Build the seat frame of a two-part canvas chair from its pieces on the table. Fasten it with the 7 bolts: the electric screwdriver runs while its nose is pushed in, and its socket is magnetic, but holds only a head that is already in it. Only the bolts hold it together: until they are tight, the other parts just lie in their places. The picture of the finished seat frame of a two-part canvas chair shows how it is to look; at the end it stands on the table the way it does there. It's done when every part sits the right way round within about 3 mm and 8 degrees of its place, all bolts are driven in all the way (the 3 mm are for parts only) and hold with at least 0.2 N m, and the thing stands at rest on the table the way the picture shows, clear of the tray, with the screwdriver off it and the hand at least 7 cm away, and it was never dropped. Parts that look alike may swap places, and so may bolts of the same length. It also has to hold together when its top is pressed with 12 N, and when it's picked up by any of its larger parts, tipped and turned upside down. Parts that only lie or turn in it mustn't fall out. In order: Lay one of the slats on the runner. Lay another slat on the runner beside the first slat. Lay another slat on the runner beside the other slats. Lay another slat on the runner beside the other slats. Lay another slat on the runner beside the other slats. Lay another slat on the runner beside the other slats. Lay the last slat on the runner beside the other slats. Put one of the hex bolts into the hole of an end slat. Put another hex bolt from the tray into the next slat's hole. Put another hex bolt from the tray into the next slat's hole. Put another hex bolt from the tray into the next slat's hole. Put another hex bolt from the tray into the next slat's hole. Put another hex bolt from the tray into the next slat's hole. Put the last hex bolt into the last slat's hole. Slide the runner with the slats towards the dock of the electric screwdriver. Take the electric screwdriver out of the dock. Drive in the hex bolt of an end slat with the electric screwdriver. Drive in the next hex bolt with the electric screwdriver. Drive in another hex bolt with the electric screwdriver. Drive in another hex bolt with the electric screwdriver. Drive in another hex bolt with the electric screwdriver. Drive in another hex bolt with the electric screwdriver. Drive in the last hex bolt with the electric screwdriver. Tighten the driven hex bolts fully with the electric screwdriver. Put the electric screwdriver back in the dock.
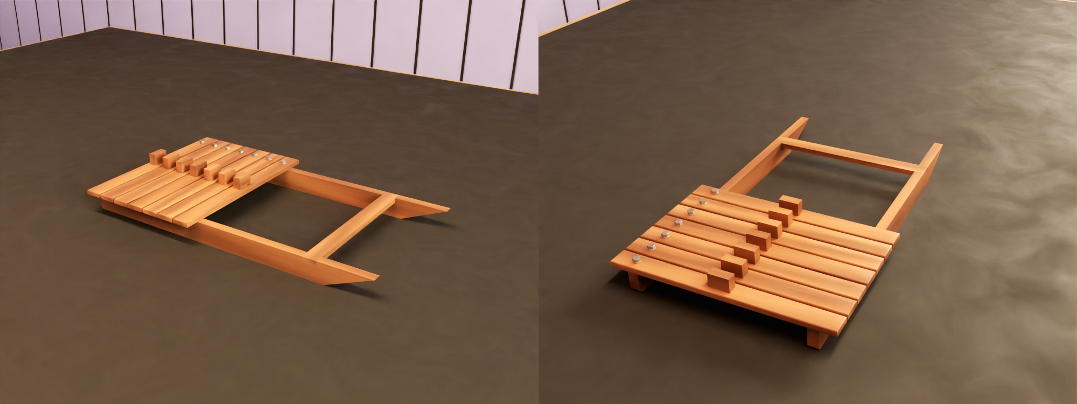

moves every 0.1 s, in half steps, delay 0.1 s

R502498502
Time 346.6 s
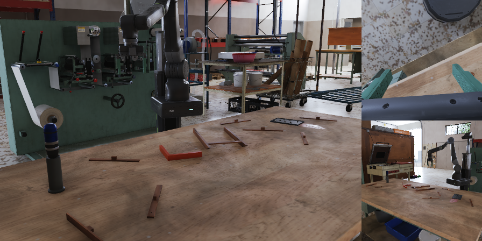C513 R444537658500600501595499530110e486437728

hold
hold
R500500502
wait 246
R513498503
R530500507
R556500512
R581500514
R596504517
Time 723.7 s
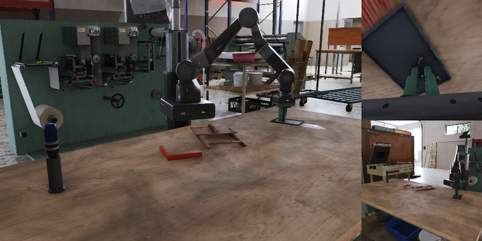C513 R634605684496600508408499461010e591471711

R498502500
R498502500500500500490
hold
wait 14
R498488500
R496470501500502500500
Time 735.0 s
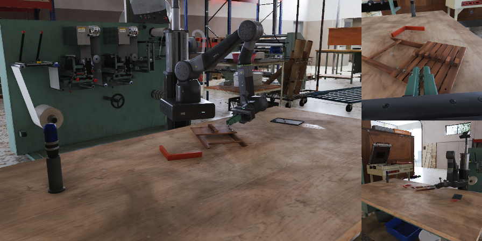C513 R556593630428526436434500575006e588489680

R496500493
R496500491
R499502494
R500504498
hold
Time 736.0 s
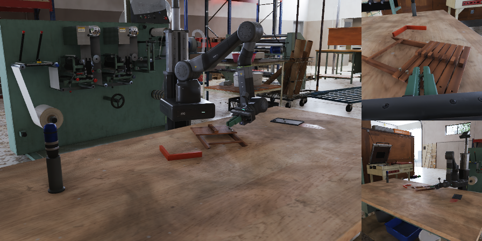C513 R556594627428526436434500575006e587490678

R498504500
R498506500
R498498500
hold
hold
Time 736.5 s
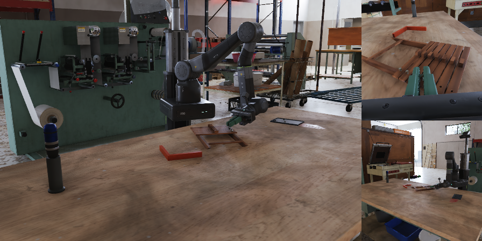C513 R556594627428526436434500575006e587490678

hold
hold
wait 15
R498496500
hold
hold
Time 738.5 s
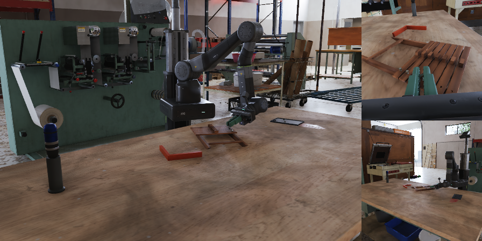C513 R556594627428526436434500575006e587490678

R497500503
hold
R496500501
R498500498
hold
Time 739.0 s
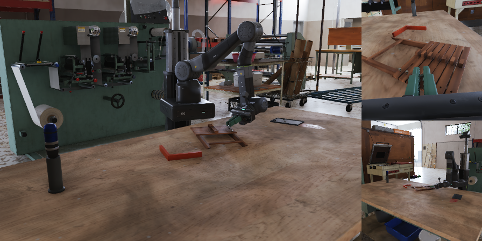C513 R555594627428526436434500575006e587490678

R500500502
hold
R498500502
hold
hold
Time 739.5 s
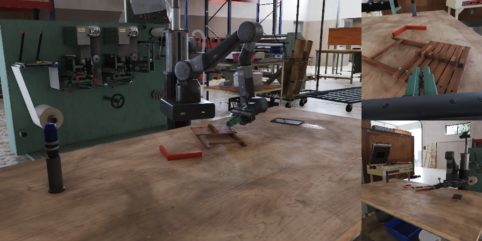C513 R555594627428526436434500575006e587490678

hold
R498500500
R498502500
R498504498
R498504498
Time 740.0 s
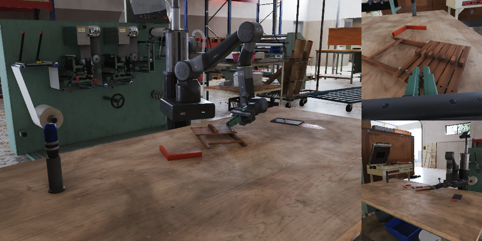C513 R555595627428526436434500575006e587490678

R498504500
R498504502
hold
hold
R498498500
hold
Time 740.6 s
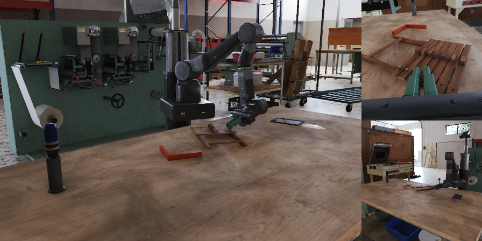C513 R555596627428526436434500575006e587492677

hold
hold
hold
hold
hold
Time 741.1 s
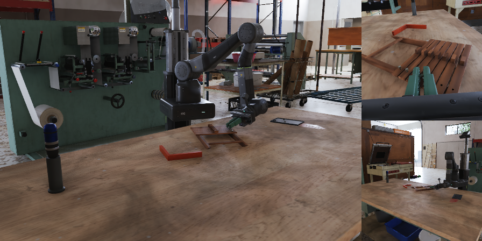C513 R555596627428526436434500575006e587491677

hold
hold
hold
hold
hold
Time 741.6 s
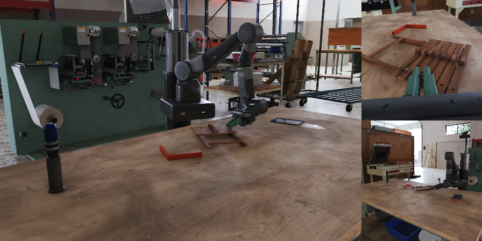C513 R555596627428526436434500575006e587491677

hold
hold
hold
hold
hold
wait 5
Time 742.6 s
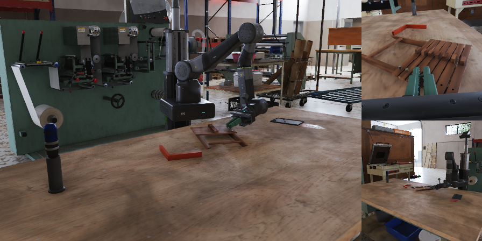C513 R555596627428526436434500575006e587491677

hold
hold
hold
hold
hold
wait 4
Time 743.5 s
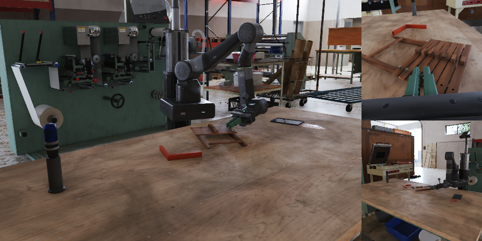C513 R555596627428526436434500575006e587491677

hold
hold
hold
hold
hold
hold
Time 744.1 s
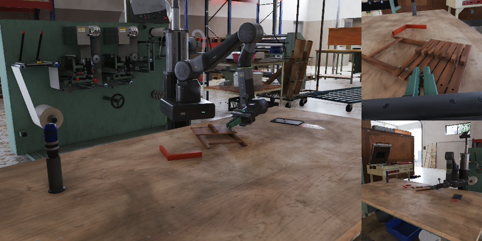C513 R555596627428526436434500575006e587491677

hold
hold
hold
hold
hold
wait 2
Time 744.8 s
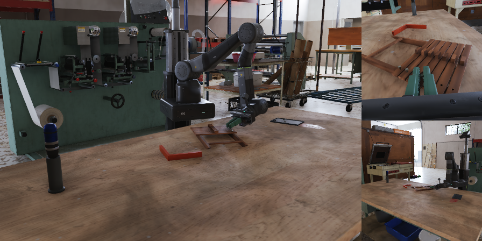C513 R555596627428526436434500575006e587491677

hold
hold
hold
hold
hold
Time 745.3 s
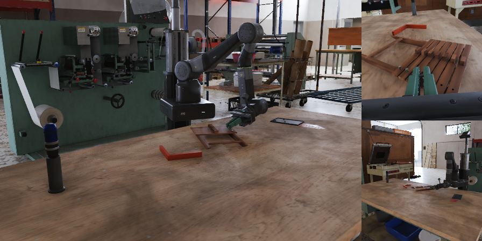C513 R555596627428526436434500575006e587491677

hold
hold
hold
hold
hold
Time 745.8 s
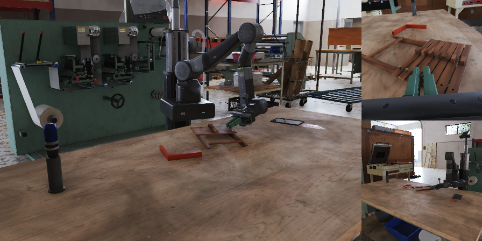C513 R555596627428526436434500575006e587491677

hold
R498498500500500500515
R498498500500500500508
hold
hold
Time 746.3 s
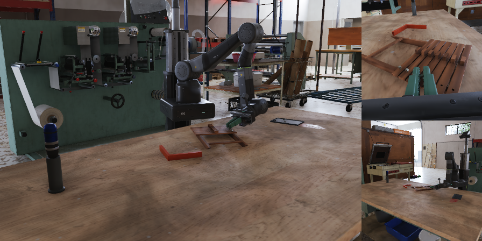C513 R555596627428526436434500575006e587491677

hold
hold
R498498502
R503492505
R509482510
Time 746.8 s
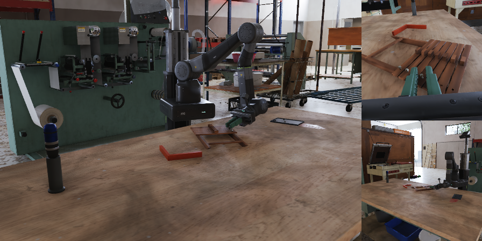C513 R555595627428526436434500575014e587491677

R516472517503498495500
R528466524510494490500
R541464536520490479500
R551468542530486470500
R555474545539480464500
